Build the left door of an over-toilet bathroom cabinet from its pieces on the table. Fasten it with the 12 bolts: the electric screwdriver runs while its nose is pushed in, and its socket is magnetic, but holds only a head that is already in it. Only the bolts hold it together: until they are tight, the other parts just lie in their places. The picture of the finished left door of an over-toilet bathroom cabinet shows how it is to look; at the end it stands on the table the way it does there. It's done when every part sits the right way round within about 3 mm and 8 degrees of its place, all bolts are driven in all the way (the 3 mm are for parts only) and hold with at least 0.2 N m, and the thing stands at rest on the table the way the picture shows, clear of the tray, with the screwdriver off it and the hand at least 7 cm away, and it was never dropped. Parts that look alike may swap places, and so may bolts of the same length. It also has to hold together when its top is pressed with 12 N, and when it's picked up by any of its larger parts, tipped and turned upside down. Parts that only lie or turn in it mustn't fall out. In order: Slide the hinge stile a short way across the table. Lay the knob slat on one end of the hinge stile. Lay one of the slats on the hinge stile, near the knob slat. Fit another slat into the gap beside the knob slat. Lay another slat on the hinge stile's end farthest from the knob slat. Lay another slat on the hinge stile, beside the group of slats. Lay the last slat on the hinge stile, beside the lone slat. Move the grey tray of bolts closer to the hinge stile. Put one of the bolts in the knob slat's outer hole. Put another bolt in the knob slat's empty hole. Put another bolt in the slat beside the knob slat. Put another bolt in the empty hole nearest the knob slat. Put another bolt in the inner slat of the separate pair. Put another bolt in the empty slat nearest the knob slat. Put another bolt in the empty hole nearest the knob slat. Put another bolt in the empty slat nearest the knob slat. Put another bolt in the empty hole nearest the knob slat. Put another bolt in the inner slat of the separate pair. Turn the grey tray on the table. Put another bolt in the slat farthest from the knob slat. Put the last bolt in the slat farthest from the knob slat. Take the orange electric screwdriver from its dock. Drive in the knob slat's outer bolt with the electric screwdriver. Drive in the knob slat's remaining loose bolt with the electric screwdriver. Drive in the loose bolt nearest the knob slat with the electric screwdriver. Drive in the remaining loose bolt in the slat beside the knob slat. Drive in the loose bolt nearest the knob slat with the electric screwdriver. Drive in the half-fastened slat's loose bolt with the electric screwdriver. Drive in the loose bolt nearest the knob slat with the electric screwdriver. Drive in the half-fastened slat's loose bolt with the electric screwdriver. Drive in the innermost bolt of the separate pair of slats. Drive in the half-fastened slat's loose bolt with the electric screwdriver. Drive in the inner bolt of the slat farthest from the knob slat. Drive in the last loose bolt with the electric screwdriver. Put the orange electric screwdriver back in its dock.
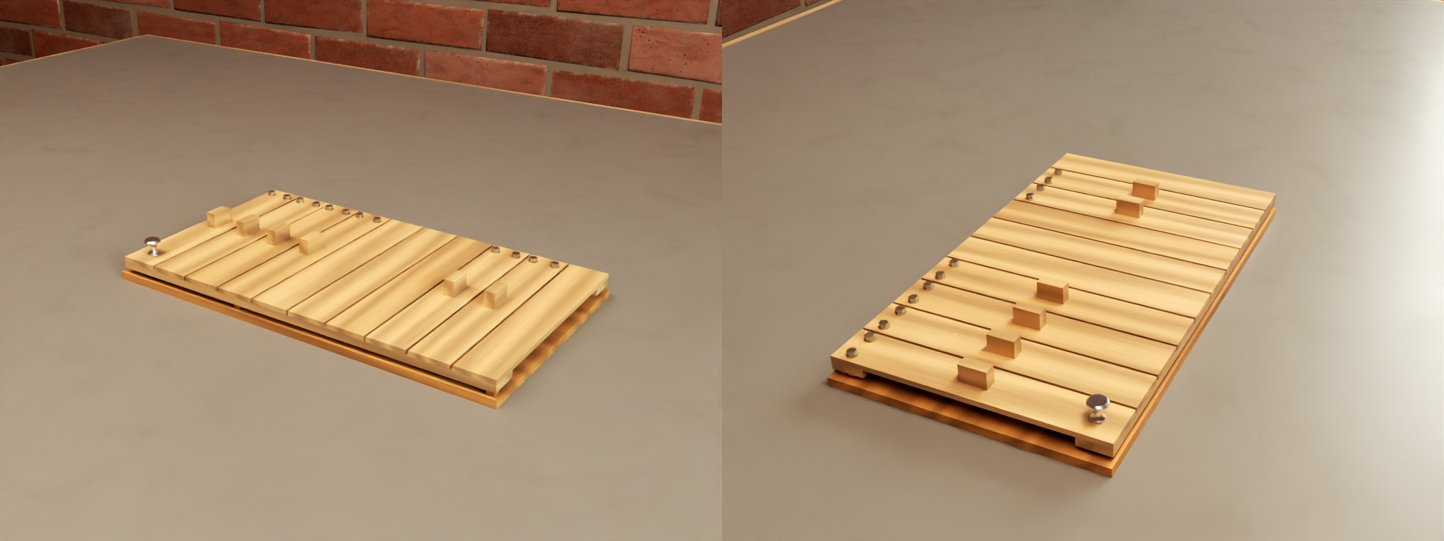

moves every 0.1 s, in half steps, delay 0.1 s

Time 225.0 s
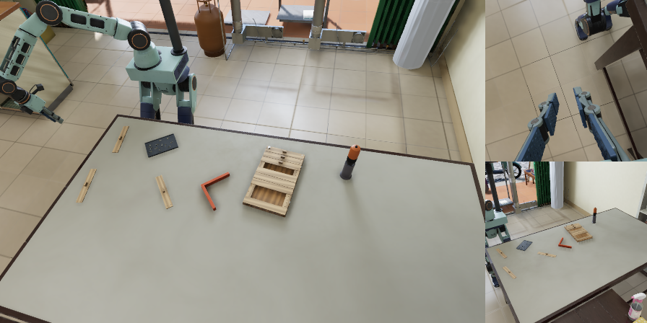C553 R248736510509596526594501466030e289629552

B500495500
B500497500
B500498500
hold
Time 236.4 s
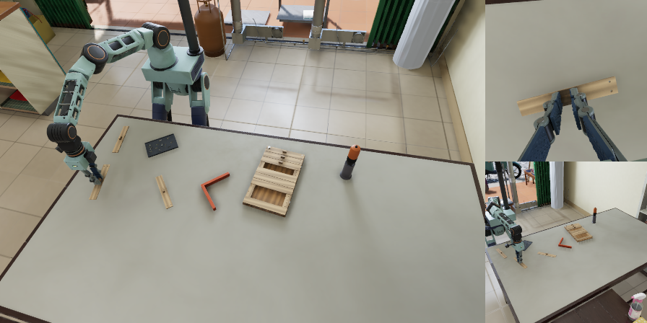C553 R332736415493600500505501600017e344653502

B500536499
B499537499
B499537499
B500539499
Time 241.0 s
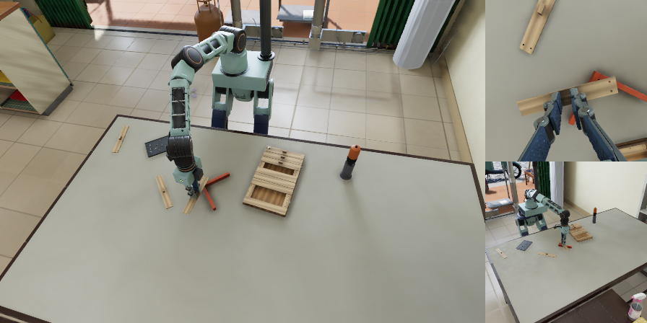C553 R441736395494600503546501589017e443649479

R586500498500556500500
R586498500500556500500
R588496500500554500500e539498489
R592498499500554498500
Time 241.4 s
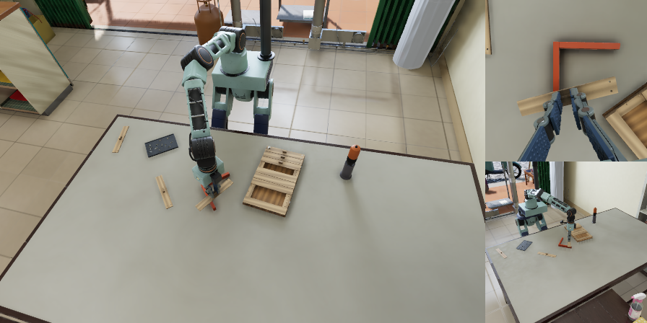C553 R458736396495600505575501566017e450648476

R590500500500556498500
R586500500500554500500
R586500500500554500500
R588502500500556498500
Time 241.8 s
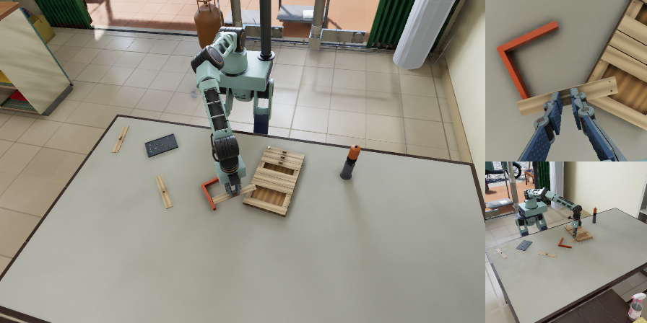C553 R478736396497600507595500530017e460648474

R588504498500554498500
R585504497500554500500
R582504497500552500500
R572508500500546500500
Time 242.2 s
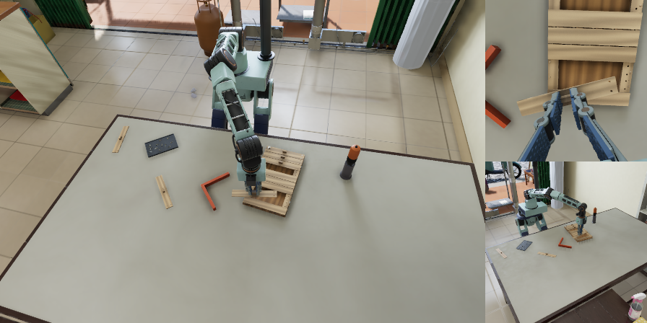C553 R500737395501600507599500484017e474650472

R557516499500536498500
R536524498500522498500
R516528498500512500500
R506530501
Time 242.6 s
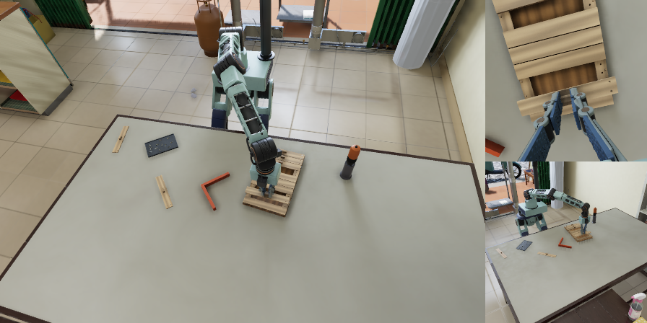C553 R509741395503600507594500466017e479653471

R500524500
R496518499
R496512499
hold
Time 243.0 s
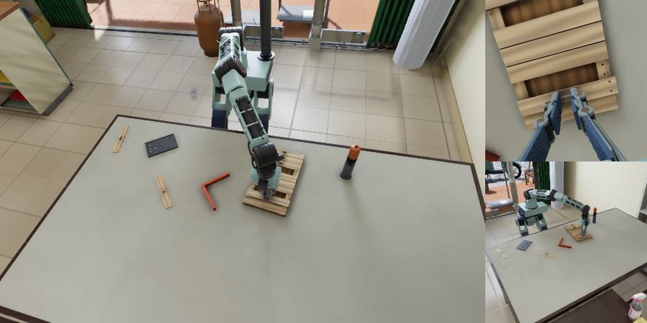C553 R509746395503600507594500465017e480656470

R500500500500502500500
hold
hold
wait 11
R498504499
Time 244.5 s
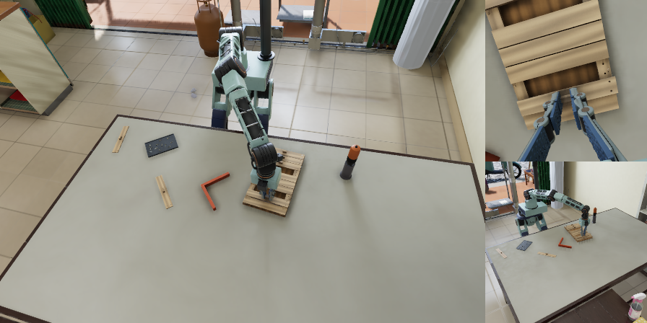C553 R509746395503600507593500464017e479656470

R498508500
R500508500
Re494504499
hold
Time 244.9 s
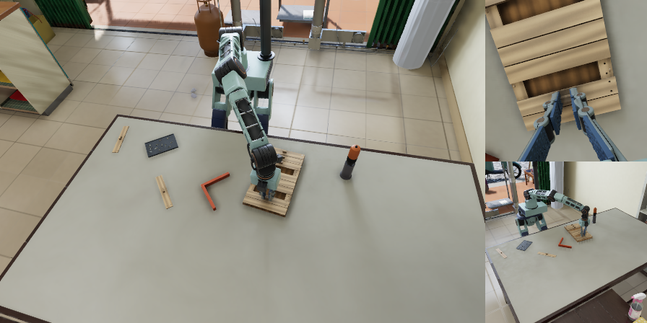C553 R508747395502600507593500464017e479657470

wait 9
R500502500
R500504500
hold
hold
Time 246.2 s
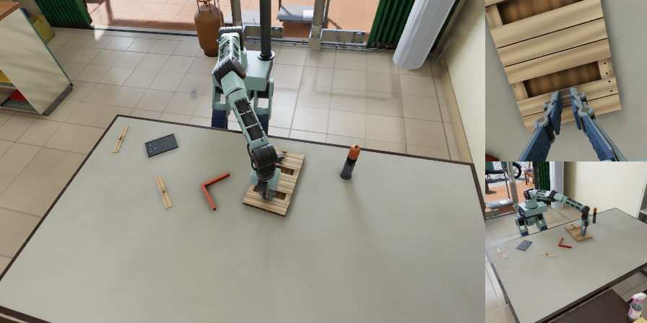C553 R508747395502600507593500464017e479657470

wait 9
R500502500500500500514
R500502500500500500513
hold
R498502500
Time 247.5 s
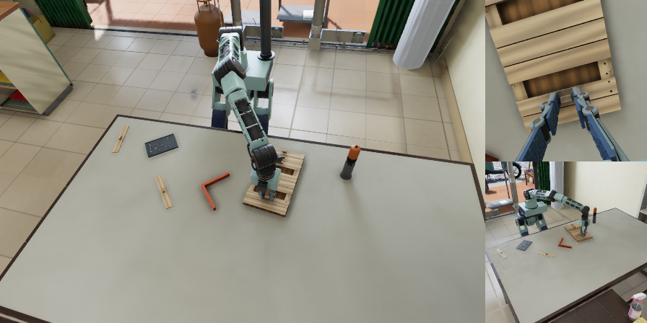C553 R509747395502600507593500464031e479657470

hold
hold
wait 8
R500498500
R500492502
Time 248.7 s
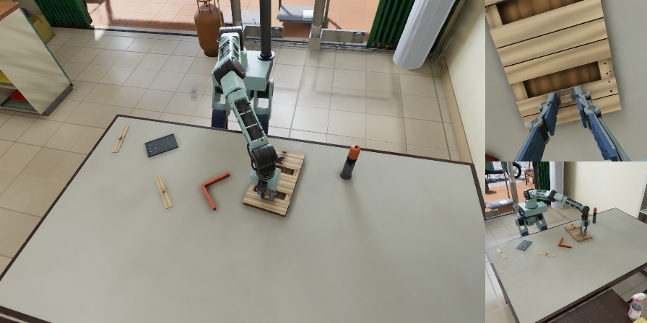C553 R508747395502600507593500464030e478657470

R500480502
R499466502
R486458503500502500500
R470458505500506500500
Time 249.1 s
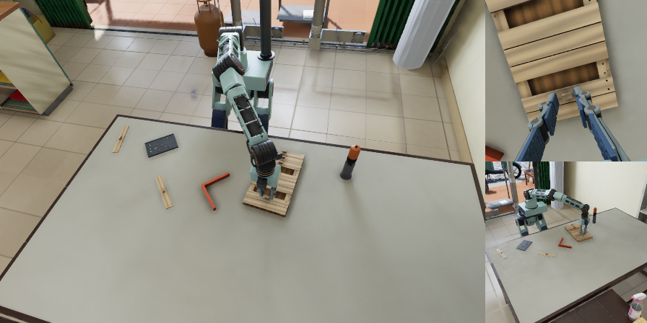C553 R507741396502600507593500463030e477652471

R448464506498512500504
R428476509498514500500
R410486511500518500500
R400496511500520500500
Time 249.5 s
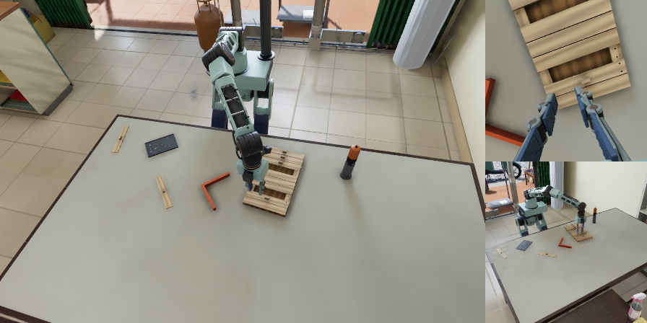C553 R492735397502600505589500454034e467643475

R394500514498522500500e433476522
R391500517498522500500
R393500517500520500500
R393502515500522502500
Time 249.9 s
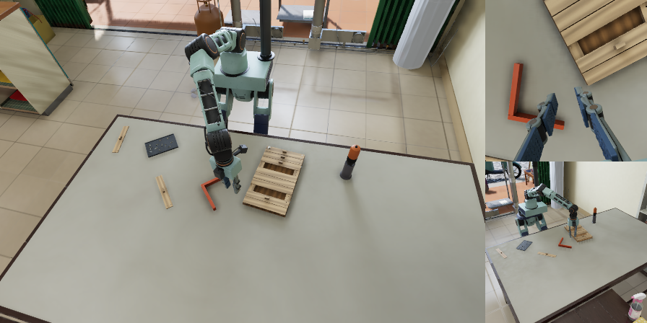C553 R469735401503600504580500440034e453638480

R393502515499522502500
R391502517499520502500
R393502517499520502500e449498520
R393502517499522502500
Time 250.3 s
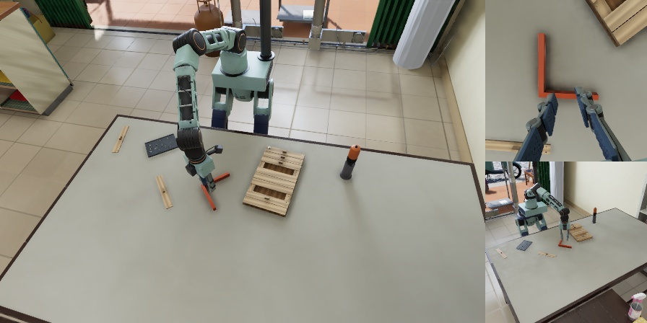C553 R445736404502600502569500428034e442636485

R391500515500522502500
R390500511500522502500
R390502511499522502500
R394502514499520502500
